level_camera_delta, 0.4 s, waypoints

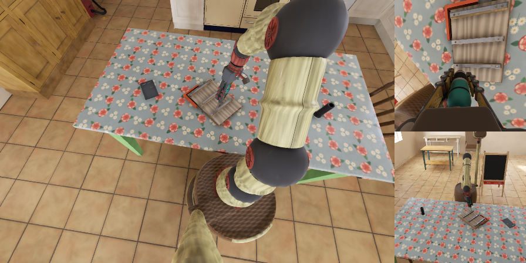R 139 699 524, -20 97 -16, 72 25 64, 34. Base. Camera 1623, 0 91 40, 100 0 0

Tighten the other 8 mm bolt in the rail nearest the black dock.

R514508512490500511468 B500500500
